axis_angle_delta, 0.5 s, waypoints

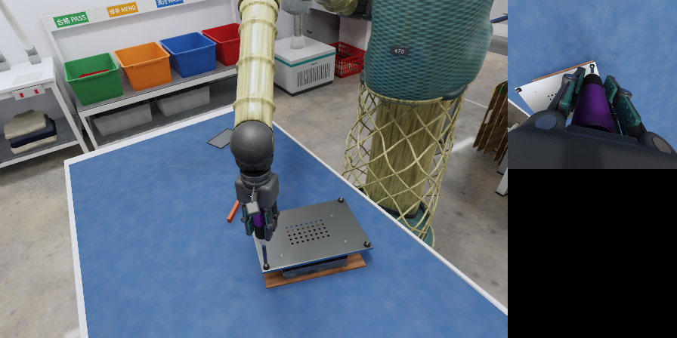R 936 -31 254, 1 0 -100, 25 -97 0, 35. Base. Camera 1325 318 831, -59 -53 -61, -61 78 -9

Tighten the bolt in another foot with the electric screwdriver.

position: 0.1 0.1 -0.1; rotation: 0.56 -0.83 0.00 0.5; gripper: 2.5
base: 0.0 0.0 0.0
